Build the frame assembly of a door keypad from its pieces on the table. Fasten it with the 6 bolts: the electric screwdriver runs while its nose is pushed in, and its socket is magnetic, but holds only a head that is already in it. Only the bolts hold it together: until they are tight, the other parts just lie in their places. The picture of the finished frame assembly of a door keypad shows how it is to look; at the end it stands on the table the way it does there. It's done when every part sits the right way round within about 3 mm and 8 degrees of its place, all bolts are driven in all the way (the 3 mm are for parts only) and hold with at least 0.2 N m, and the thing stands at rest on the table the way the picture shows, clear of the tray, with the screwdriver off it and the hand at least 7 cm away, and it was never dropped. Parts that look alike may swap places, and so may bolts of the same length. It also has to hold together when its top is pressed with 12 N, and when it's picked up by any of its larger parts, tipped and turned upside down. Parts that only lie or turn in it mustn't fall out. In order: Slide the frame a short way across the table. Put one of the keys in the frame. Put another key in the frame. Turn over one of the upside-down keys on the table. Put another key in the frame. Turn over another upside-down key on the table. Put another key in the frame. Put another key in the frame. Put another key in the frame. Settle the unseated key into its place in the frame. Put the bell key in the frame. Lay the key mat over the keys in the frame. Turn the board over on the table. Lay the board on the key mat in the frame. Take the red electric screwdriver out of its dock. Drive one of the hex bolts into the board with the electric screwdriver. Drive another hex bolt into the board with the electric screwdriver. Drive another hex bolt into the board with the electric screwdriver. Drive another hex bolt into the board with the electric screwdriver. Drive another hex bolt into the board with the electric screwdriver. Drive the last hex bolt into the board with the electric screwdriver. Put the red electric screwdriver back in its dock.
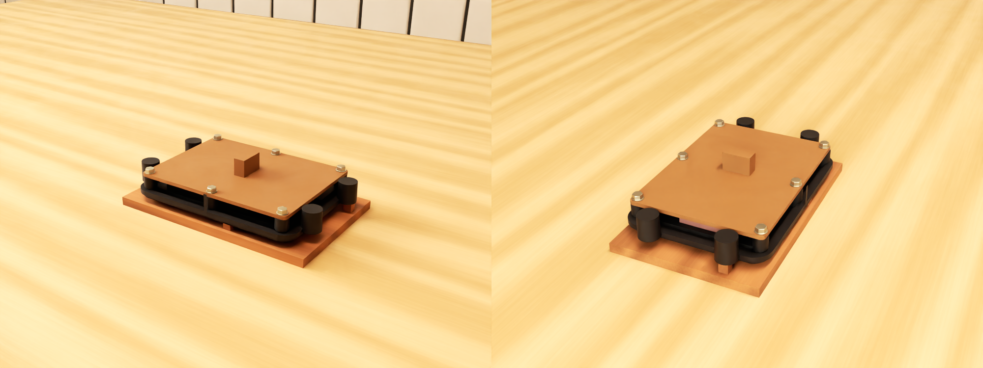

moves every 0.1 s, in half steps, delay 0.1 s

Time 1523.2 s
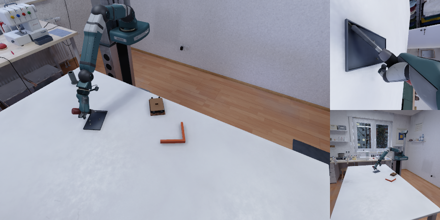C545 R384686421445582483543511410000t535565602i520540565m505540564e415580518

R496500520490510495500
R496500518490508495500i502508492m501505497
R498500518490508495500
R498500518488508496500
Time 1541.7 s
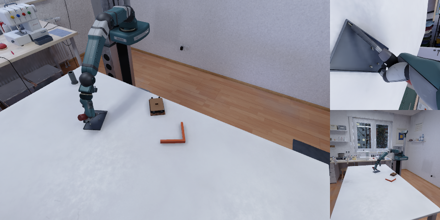C545 R392684411438575478563532429000t535565602i520540565m505540564e420589515

R501496502500500500500
R503494501
hold
R504494499
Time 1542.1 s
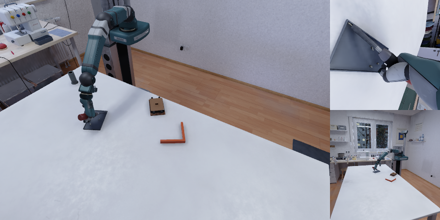C545 R392684411437575478563532429000t535565602i520540565m505540564e420588515

R504494499
R504494499
R501496497m500505497
R501494496
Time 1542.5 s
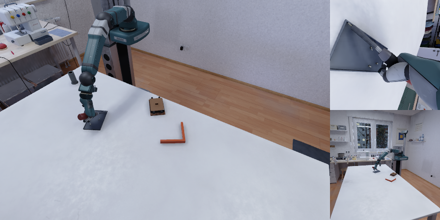C545 R392683411437575478563532429000t535565602i520540565m505540564e420588515

R499492496
R499490496
R498490494
R502484495498500501500
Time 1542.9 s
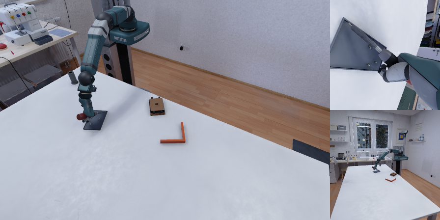C545 R391682410437575478563532429000t535565602i520540565m505540564e420589515

R506478500492498503500
R512470504485496505500
R517468507477494508500
R521468512472492510500
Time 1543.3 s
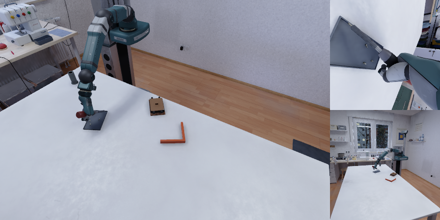C545 R392678410436572473563529428000t535565602i520540565m505540564e420583516

R522466516470490512500
R524464519470492512500
R524464521469492513500m501504496
R523468524469492513500
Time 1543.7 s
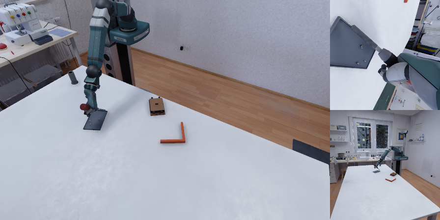C545 R396670412433558454566519427000t535565602i520540565m505540564e423572520

R521470524469492513500
R522472526469494513500
R521474529469494513500
R522478533469494513500
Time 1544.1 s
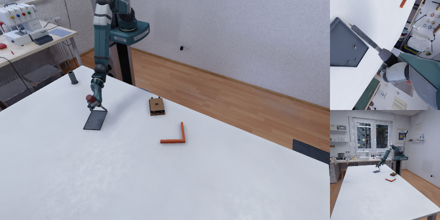C545 R401662417431537438569508428000t535565602i520540565m506540564e425566521

R522478533469494513500
R519482531469496513500
R516486528472496512500m500505497
R513490525478498510500
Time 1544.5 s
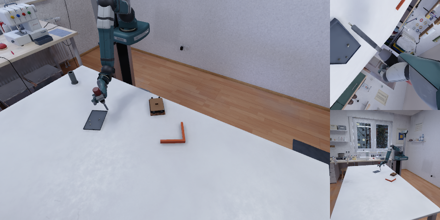C545 R406657423431515430571498430000t535565602i520540565m506540564e427567521

R510492522482498508500
R505494513489500504500m499505496
hold
R498498501
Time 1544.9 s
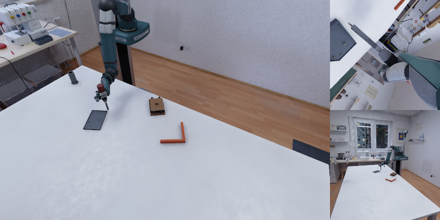C545 R408655428431501428572493431000t535565602i520540565m506540564e428570519

R500500500500500500500
Ri501509494
R500498500
Rm501504497
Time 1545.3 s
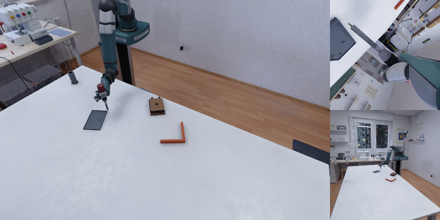C545 R408655428431501428572492431000t535565602i520540565m505540564e427571519

hold
hold
hold
hold
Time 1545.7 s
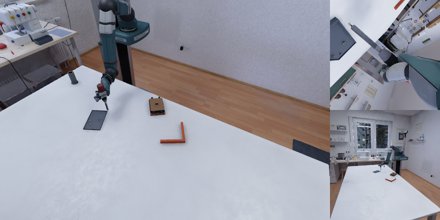C545 R408655428431501428572492431000t535565602i520540565m506540564e427571519

hold
hold
Ri501509493
hold
Rm500504496
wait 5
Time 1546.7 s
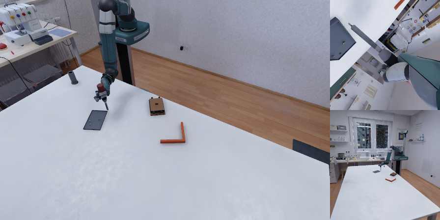C545 R408655428431501428572492431000t535565602i520540565m505540564e427571519

hold
hold
hold
Rm500504497
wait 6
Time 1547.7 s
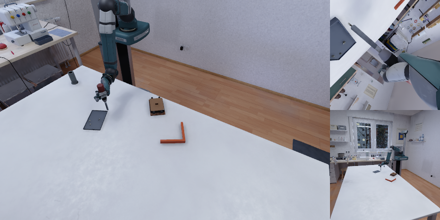C545 R408655428431501428572492431000t535565602i520540565m505540564e427571519

hold
hold
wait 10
Ri502509494
hold
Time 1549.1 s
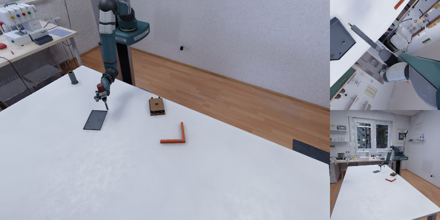C545 R408655428431501428572492431000t535565602i520540565m505540564e427571519

hold
Ri501509493
hold
hold
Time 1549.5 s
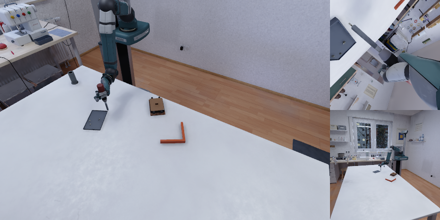C545 R408655428431501428572492431000t535565602i521540565m505540564e427571519

hold
hold
hold
hold
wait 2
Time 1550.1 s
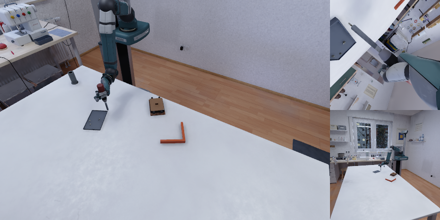C545 R408655428431501428572492431000t535565602i521540565m505540564e427571519

hold
hold
hold
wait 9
R501494502i500509493
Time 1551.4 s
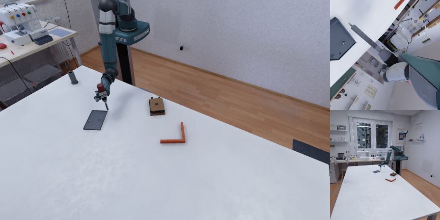C545 R408655428431501428572492431000t535565602i521540565m505540564e427571519

R503480503
R512464504502498499500
R531454510502494499500
R551458514499492498500
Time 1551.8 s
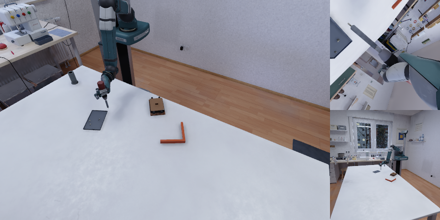C545 R410649428432501427573493432000t535565602i520540565m505540564e428567521

R573476515499488498500i502509493
R587490514500484500500m501504497
R593498517500484500500
R594498520500484500500
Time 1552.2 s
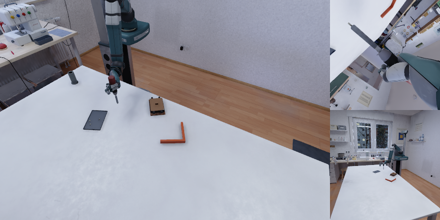C545 R427645432439501420579493440000t535565602i520540565m506540564e435561524

R591500525500484500500
R590498528500484500500
R591498532502482499500
R590498534502482499500
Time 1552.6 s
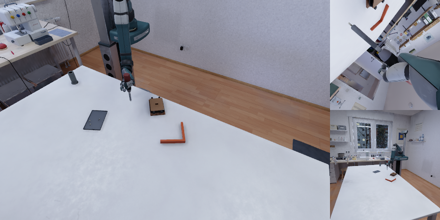C545 R447645437450500414586493450000t535565602i520540565m506540564e444559525

R588498539499482498500m500504497
R587500542499482498500
R587500542500482500500
R587498542500482500500i501509494
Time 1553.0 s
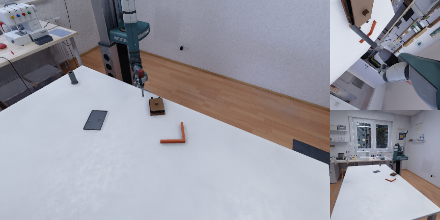C545 R467645445461501408592492461000t535565602i520540565m506540564e453557527

R585500544502482499500
R582500548502482499500m499504497
R574500548500484500500
R564498545500484500500
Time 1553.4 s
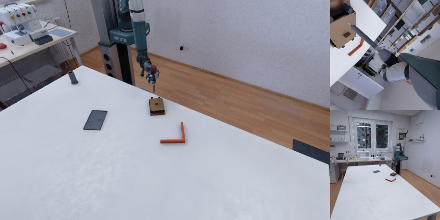C545 R485645455474501403596493474000t535565602i520540565m505540564e462556531

R551498537500488500500
R535498528500492500500
R518500515m501504496
hold
